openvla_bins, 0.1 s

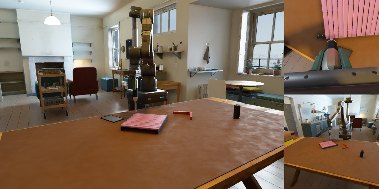R -47 -46 1307, 1 98 19, -29 18 -94, 33. Base. Camera 415, -1 -98 -19

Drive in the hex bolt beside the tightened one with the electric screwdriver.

127 129 129 128 128 128 1 128 128 128
